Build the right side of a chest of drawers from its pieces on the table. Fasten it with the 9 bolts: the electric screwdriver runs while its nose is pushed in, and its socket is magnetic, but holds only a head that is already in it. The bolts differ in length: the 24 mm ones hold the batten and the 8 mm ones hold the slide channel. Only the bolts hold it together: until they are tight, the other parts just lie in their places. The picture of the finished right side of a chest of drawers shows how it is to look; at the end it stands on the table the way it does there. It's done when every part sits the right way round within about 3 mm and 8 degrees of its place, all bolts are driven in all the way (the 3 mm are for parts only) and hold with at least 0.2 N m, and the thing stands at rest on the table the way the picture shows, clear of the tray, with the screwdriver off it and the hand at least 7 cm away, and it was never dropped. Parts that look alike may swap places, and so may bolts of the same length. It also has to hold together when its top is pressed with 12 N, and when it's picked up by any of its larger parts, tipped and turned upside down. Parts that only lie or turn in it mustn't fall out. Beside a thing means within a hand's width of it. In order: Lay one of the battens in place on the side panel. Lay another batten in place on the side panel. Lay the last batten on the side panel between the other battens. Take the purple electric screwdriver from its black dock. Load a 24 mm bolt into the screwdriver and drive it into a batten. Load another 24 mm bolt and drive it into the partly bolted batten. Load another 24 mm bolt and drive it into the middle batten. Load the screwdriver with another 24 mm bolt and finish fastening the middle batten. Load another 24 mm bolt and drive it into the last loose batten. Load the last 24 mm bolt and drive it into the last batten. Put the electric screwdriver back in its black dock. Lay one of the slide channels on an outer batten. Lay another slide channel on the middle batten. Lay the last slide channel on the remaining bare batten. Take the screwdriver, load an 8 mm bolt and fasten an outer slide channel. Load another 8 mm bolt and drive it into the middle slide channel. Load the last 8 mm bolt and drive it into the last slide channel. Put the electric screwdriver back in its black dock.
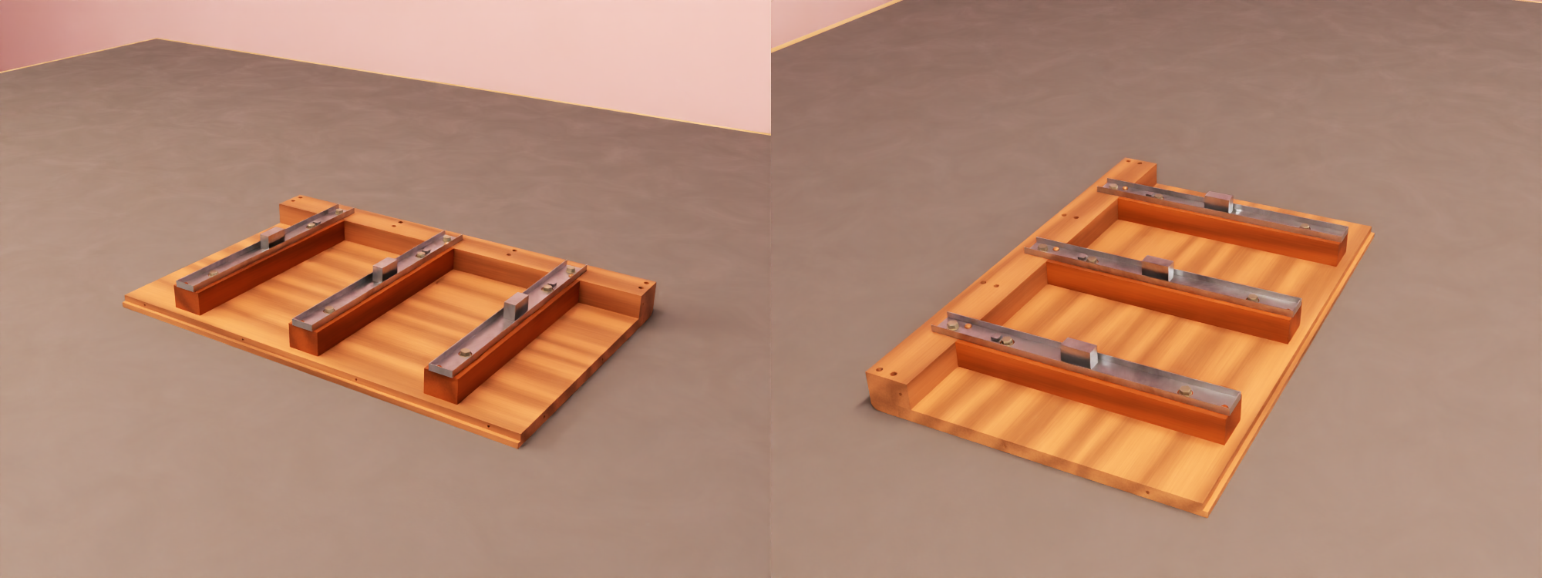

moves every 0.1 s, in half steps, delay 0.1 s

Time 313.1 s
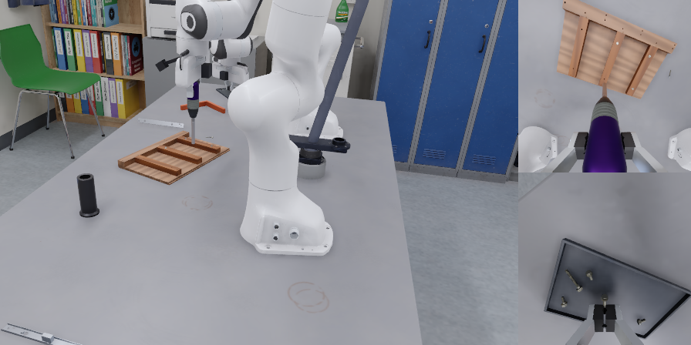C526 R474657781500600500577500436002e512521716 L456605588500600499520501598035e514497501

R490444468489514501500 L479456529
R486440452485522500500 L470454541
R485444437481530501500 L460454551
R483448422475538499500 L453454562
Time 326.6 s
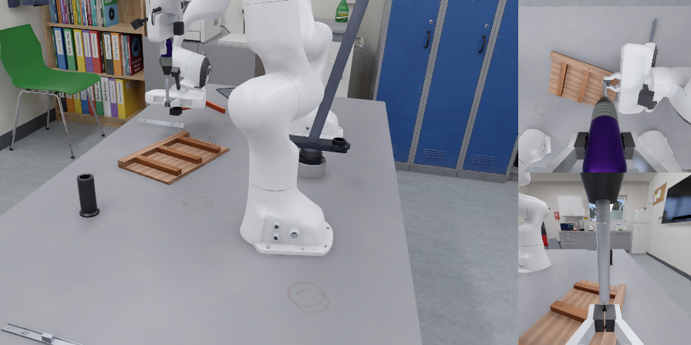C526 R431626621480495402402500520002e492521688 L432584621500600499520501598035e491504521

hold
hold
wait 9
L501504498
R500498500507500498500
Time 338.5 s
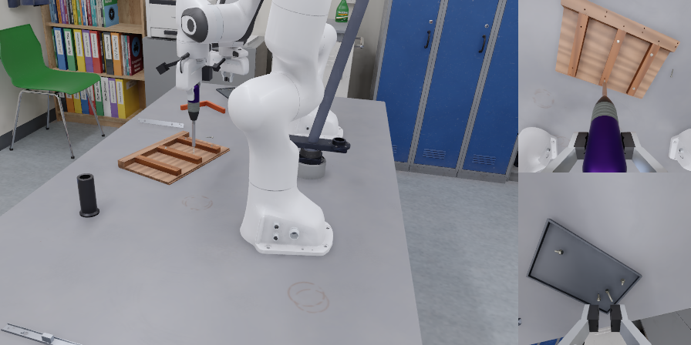C526 R472650787499600498415501552012e506520709 L456608587501600499520500598035e513497502

R500516506
R499510502502500501500
hold
R500500500
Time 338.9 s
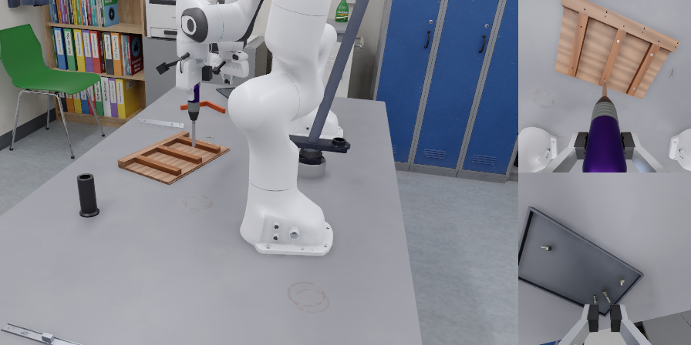C526 R472653789500600500415500553012e504522711 L456608587501600499520500598035e513497502

hold
hold
hold
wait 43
R500502500
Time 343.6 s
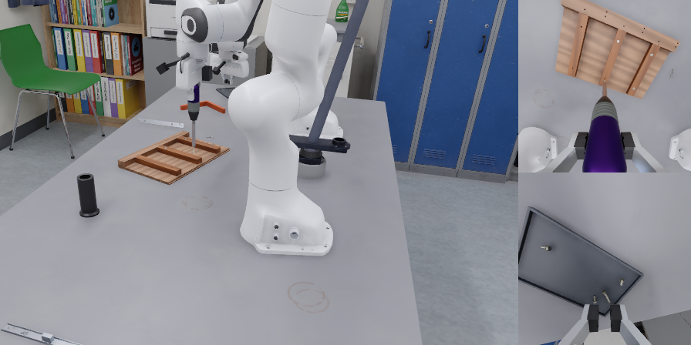C526 R472653789500600500415500553012e504522711 L456608587501600499520500598035e513497502

R500506500 L498498501
R502512499 L496500501
R502518499 L496504501
R502522499 L498508501
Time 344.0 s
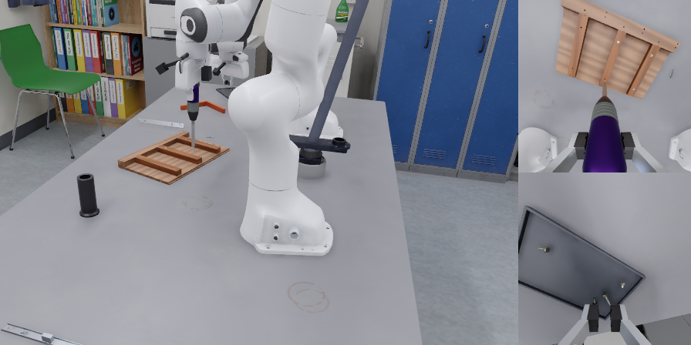C526 R472654788500600500415500553012e504523711 L456608587501600499520500598035e513497502

R501524498 L498508499
R500522500 L500508500
R498518499 L500508500
R499514502 L500508500
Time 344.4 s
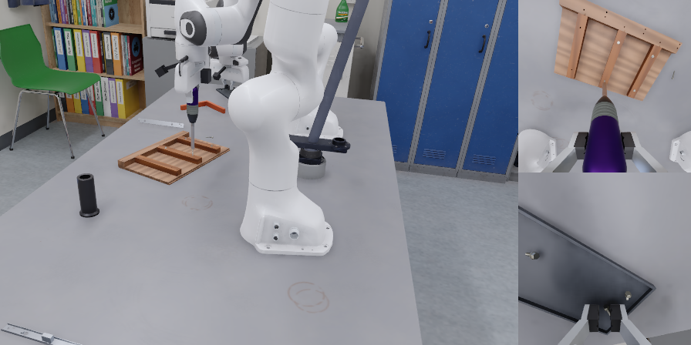C526 R472659788500600500415500553012e503526713 L456611587501600499520500598035e512497503

R498508499 L500506500
R502506499 L500506500
R500502500 L500506500
L500506500
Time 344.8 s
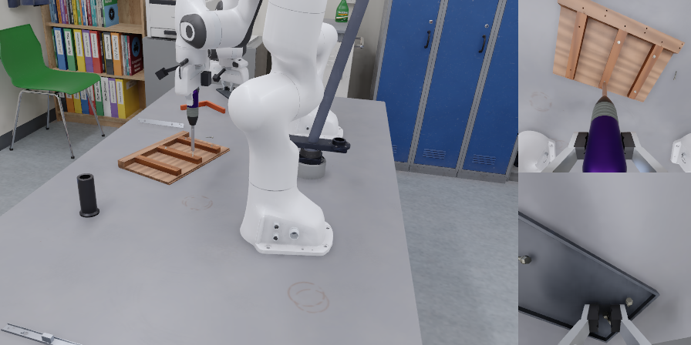C526 R472661788500600500415500553012e502527714 L456612587501600499520500598035e511497504

hold
hold
hold
hold
hold
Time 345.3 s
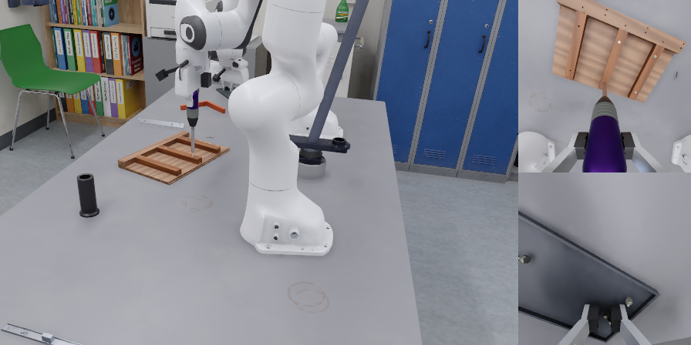C526 R472661788500600500415500553012e502527714 L456613587501600499520500598035e510497505

L498500499
L498504499
L500506500
L500506500
L500504500
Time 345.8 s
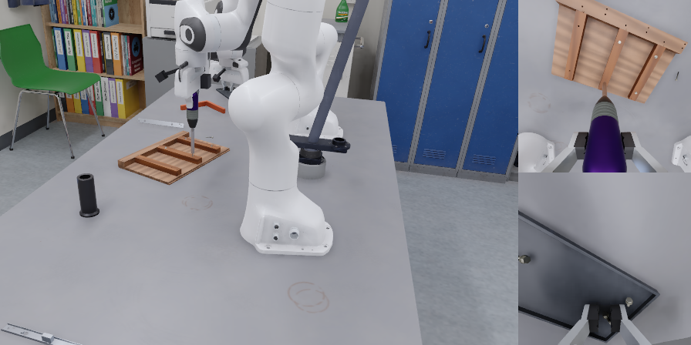C526 R472661788500600500415500553012e502527714 L455614587501600499520500598035e509497505

L500506500
L500506500
L500506500
L501508498
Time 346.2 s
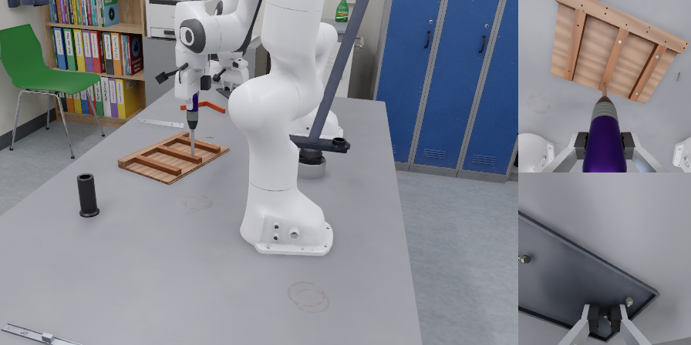C526 R472661788500600500415500553012e502527714 L455615587501600499520501598035e509497506

hold
L501506498
L500508500
hold
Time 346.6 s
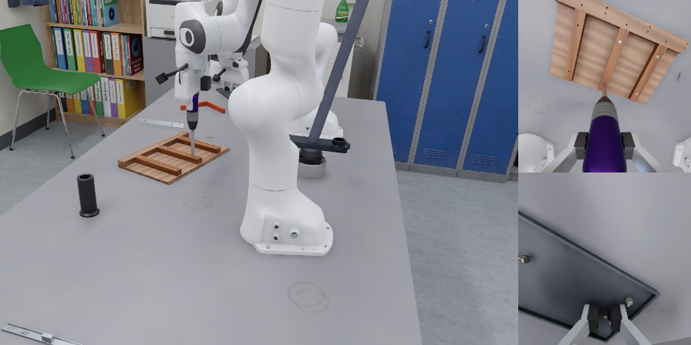C526 R472661788500600500415500553012e502527714 L455616587501600499520500598035e508497506

L501508498
L501508498
hold
L500508500
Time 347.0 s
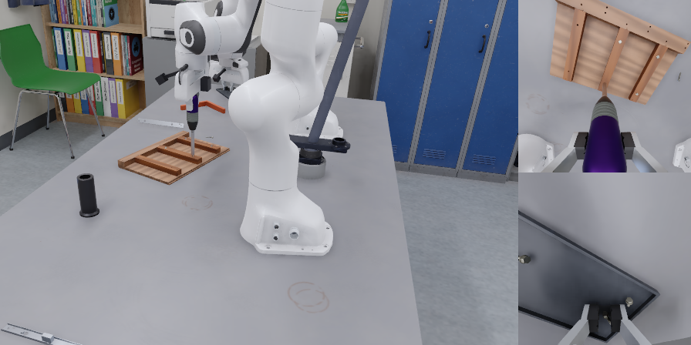C526 R472661788500600500415500553012e502527714 L455616587502600499520500598035e508498506

hold
L501510498
hold
L501508498
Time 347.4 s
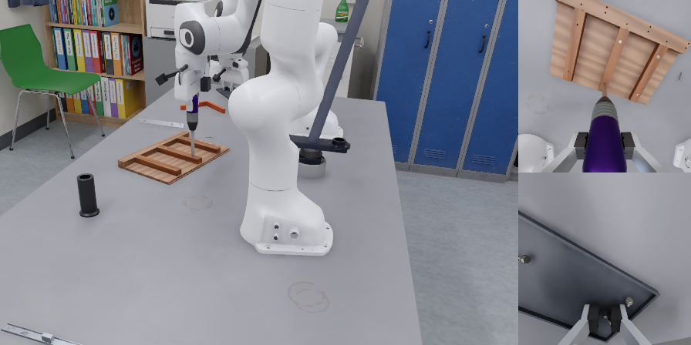C526 R472661788500600500415500553012e502527714 L455616587502600499520500598035e508498507

hold
hold
L501510498
hold
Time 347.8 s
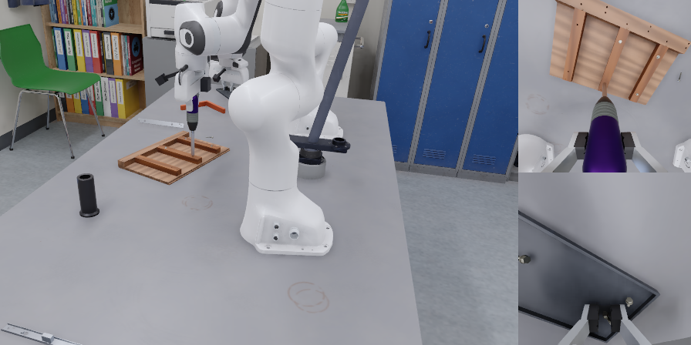C526 R472661788500600500415500553012e502527714 L455616587502600499520500598035e508498507

hold
hold
hold
hold
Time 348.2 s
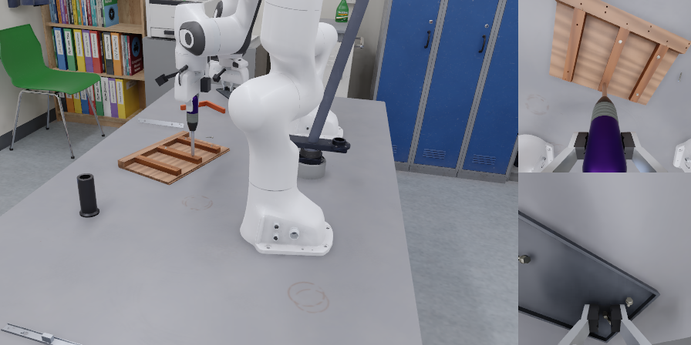C526 R472661788500600500415500553012e502527714 L455617587502600499520500598035e508498507

hold
L500510500
hold
L501508498
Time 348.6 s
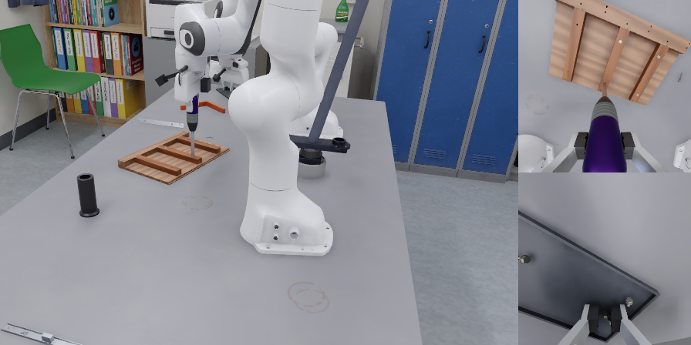C526 R472661788500600500415500553012e502527714 L455617587502600499520501598035e507498507

hold
L501508498
hold
L501510498
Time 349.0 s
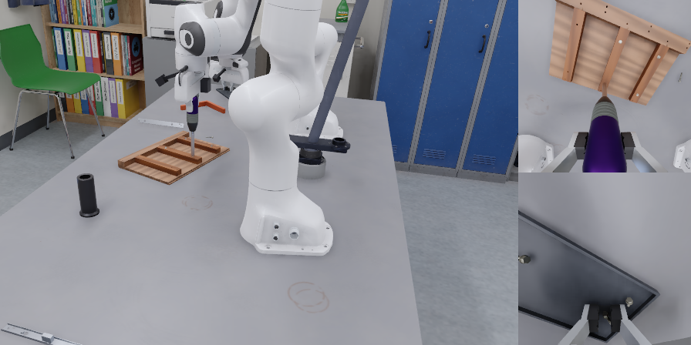C526 R472661788500600500415500553012e502527714 L455617587502600499520501598035e507498507

hold
hold
hold
hold
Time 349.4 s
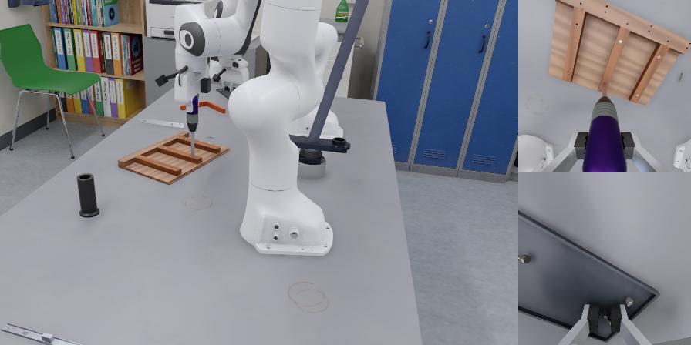C526 R472661788500600500415500553012e502527714 L455617587502600499520500598035e507498507

hold
hold
hold
hold
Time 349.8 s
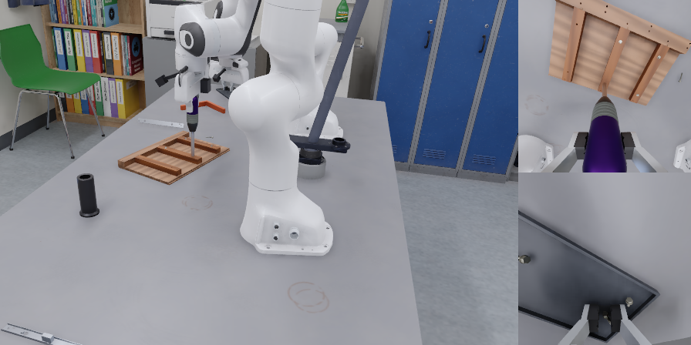C526 R472661788500600500415500553012e502527714 L455617587502600499520500598035e507498507

L501510498
hold
L501508498
hold
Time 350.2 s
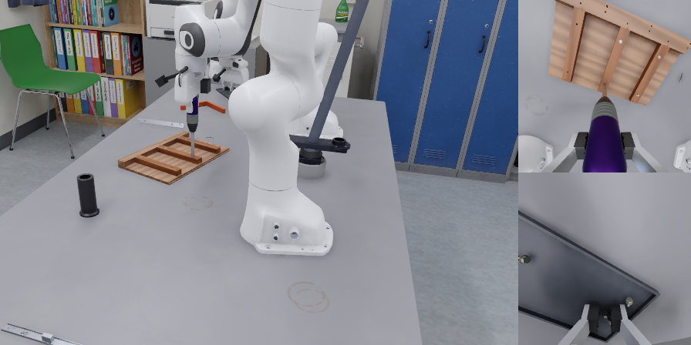C526 R472661788500600500415500553012e502527714 L455618587502600499520500598035e507498507

hold
hold
hold
hold
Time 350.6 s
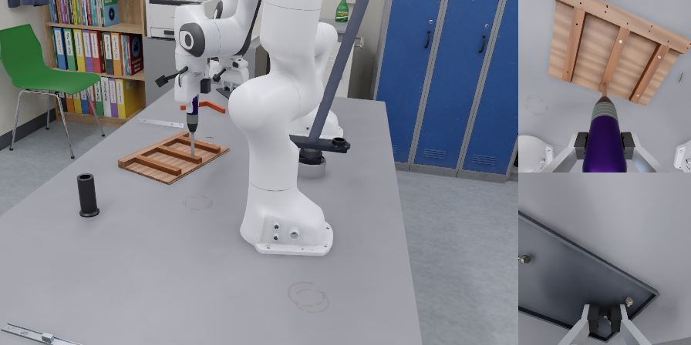C526 R472661788500600500415500553012e502527714 L455618587502600499520500598035e507498507

hold
hold
hold
hold
hold
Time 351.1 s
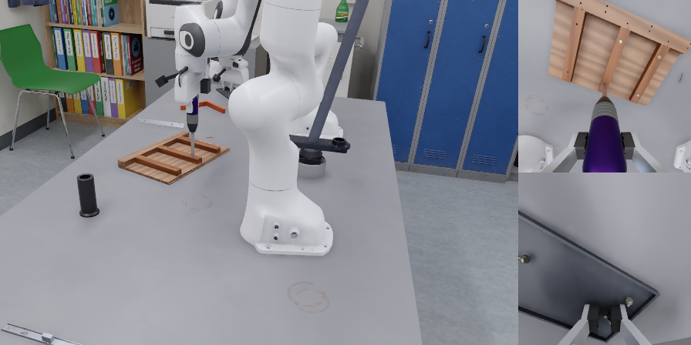C526 R472661788500600500415500553012e502527714 L455618587502600499520500598035e507498507

hold
hold
hold
hold
R501500498
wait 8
R499498502
hold
